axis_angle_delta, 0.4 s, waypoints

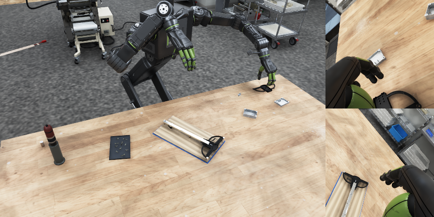R 438 -295 378, 0 0 -100, 100 0 0, 96, tips 15 -12 123, 21 106 124, 4 106 125, -13 107 122, -28 104 102. L 542 325 72, 0 0 -100, -97 25 0, 64, tips 15 -8 124, 24 -86 125, 6 -86 125, -10 -40 66, -22 -39 59. Base. Camera 1116 -1031 907, -58 53 -62, 67 74 1

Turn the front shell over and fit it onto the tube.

right position: 0.0 -0.1 0.0
left position: -0.3 0.7 -5.8; rotation: -0.05 0.22 -0.97 1.1; gripper: 6.4; thumb: 0.0 -0.1 0.0; index: 0.0 0.0 0.0; middle: 0.0 0.1 0.0; ring: 0.0 0.0 0.0; little: 0.0 0.0 0.0
base: 0.0 0.0 0.0
